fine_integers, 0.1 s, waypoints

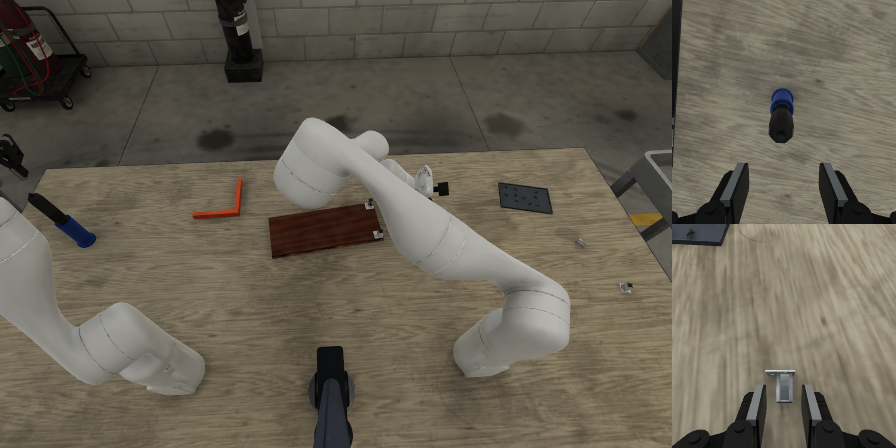R 420 -305 40, -10 -66 -74, -99 15 0, 26. L 419 667 286, 0 0 -100, 22 -98 0, 51. Camera -90 -4 813, 55 -3 -84, -5 -100 0
41958,-30461,3964,16374,-19084,6292,2589,41860,66716,28608,31217,3409,-19,5071

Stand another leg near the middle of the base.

41911,-31094,2784,16441,-19172,6197,2589,41876,66713,28611,31216,3407,-18,5071
